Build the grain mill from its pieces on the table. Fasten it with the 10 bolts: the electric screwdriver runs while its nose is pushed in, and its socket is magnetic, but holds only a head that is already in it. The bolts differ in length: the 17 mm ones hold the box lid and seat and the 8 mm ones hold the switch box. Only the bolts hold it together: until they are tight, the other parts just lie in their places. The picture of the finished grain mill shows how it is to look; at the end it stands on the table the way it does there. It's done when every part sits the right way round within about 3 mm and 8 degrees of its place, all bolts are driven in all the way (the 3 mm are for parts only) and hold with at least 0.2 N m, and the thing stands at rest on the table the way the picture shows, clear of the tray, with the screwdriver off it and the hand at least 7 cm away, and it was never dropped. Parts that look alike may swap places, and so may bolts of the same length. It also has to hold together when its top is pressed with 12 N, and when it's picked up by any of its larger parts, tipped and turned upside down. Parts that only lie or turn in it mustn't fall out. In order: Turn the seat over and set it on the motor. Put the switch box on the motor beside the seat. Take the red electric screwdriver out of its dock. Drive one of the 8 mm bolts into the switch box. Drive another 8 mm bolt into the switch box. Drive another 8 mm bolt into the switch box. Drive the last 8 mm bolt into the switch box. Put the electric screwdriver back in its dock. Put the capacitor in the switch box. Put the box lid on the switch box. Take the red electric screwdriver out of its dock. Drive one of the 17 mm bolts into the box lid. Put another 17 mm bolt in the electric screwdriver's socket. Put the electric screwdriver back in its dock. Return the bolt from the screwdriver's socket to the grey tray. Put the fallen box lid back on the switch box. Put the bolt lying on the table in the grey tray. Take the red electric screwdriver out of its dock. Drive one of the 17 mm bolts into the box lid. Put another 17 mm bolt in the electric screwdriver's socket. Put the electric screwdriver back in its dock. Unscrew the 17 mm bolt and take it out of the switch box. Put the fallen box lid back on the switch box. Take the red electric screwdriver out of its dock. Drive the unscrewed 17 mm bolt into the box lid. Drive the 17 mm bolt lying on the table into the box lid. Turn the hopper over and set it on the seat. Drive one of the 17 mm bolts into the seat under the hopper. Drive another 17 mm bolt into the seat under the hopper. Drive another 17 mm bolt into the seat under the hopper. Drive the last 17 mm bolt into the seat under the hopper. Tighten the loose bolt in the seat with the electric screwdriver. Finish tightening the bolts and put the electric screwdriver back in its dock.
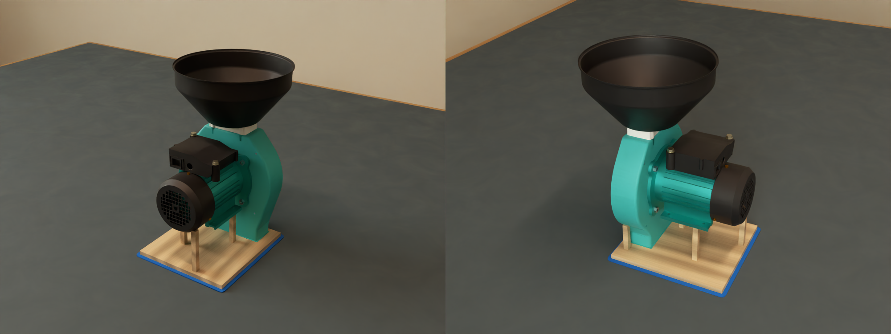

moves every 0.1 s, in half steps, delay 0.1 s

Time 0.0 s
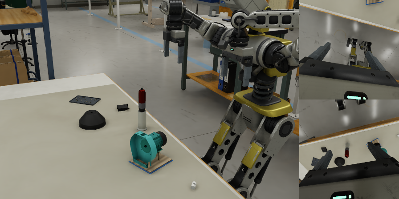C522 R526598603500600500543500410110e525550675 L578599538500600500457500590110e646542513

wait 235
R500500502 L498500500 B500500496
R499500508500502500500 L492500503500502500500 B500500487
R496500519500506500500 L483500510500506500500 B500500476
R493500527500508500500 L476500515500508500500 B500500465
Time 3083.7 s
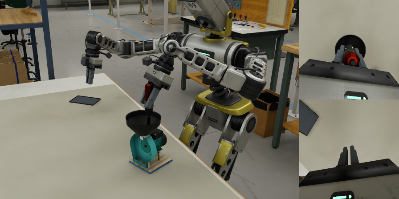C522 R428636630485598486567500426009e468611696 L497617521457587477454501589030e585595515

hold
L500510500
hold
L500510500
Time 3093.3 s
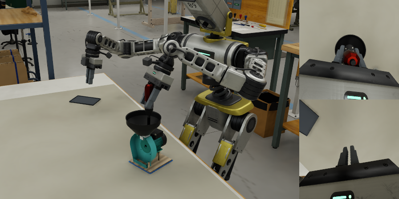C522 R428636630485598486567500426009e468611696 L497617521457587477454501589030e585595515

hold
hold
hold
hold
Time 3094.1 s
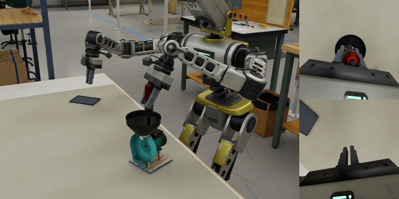C522 R428636630485598486567500426009e468611696 L497617521457587477454501589030e585595515

hold
hold
hold
L498504500
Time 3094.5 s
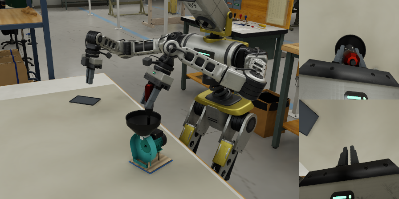C522 R428636630485598486567500426009e468611696 L497617521457587477454501589030e585595515

L498498500
L498492500
L494486503
L487476506
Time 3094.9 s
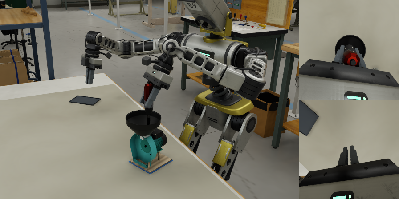C522 R428636630485598486567500426009e468611696 L497616521458588477454501589030e584594515

L475474509
L467488510
L465494510
L471500511
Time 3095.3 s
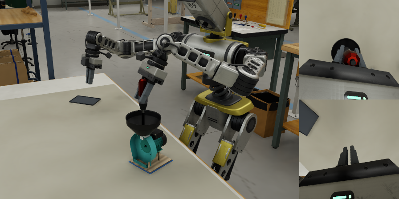C522 R428636630485598486567500426009e468611696 L490613523458588477454500589030e578592518

L479504509
L488506503
hold
hold
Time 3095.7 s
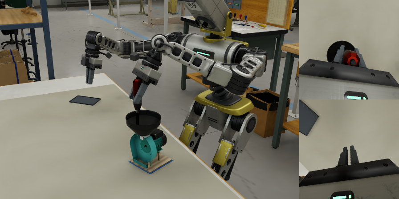C522 R428636630485598486567500426009e468611696 L487614524457588477454500589030e575592519

hold
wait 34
L500502500
L500506500e506496497
L502508500
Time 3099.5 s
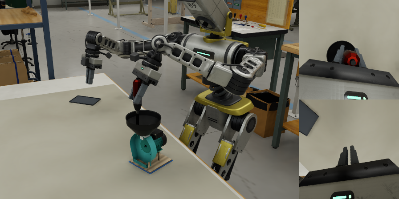C522 R428636630485598486567500426009e468610696 L487615524457588477454501589030e576592519

L502506502
L502506500
L500504500
hold
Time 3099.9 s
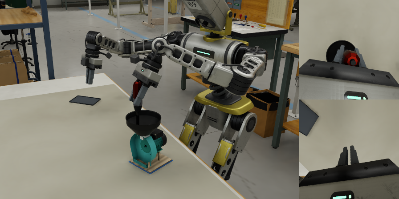C522 R428636630485598486567500426009e468610696 L487616524457587477454501589030e576592519

hold
hold
hold
hold
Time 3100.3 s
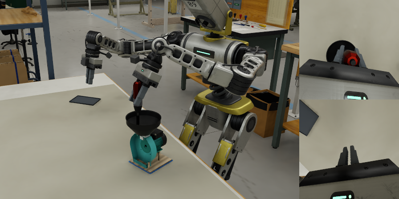C522 R428636630485598486567500426009e468610696 L487616524457587477454501589030e576592519

hold
hold
hold
hold
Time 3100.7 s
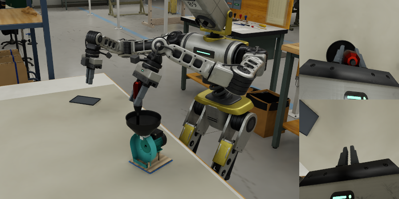C522 R428636630485598486567500426009e468610696 L487616524457587477454501589030e576592519

hold
hold
hold
hold
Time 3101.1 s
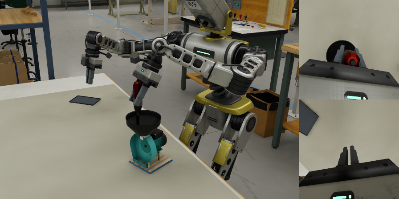C522 R428636630485598486567500426009e468610696 L487616524457587477454501589030e576592519

hold
hold
hold
hold
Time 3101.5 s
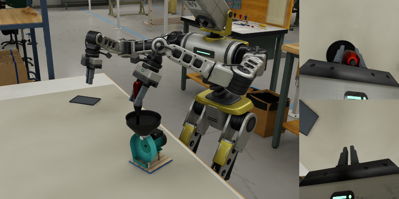C522 R428636630485598486567500426009e468610696 L487616524457587477454501589030e576592519

hold
hold
hold
hold
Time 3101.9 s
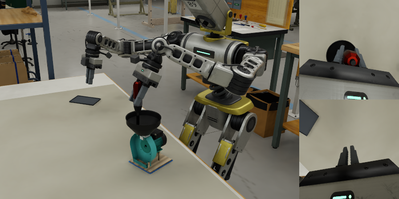C522 R428636630485598486567500426009e468610696 L487616524457587477454501589030e576592519

hold
hold
hold
hold
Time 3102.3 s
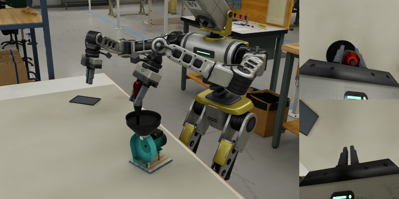C522 R428636630485598486567500426009e468610696 L487616524457587477454501589030e576592519

hold
hold
hold
hold
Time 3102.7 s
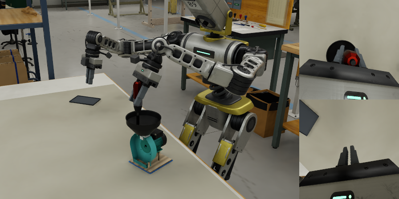C522 R428636630485598486567500426009e468610696 L487616524457587477454501589030e576592519

hold
hold
hold
hold
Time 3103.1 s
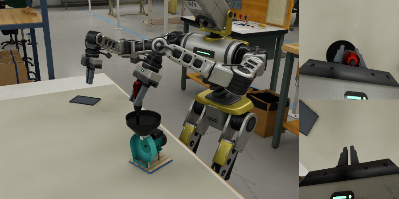C522 R428636630485598486567500426009e468610696 L487616524457587477454501589030e576592519

hold
hold
hold
hold
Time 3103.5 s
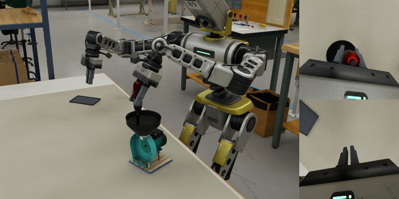C522 R428636630485598486567500426009e468610696 L487616524457587477454501589030e576592519

L500504500
L500506500
L500510500
L500514500
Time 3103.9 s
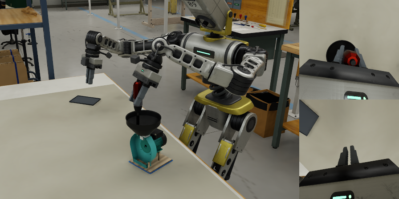C522 R428636630485598486567500426009e468610696 L487616524457587477454501589030e576593519

L500514500
L500512500
hold
hold
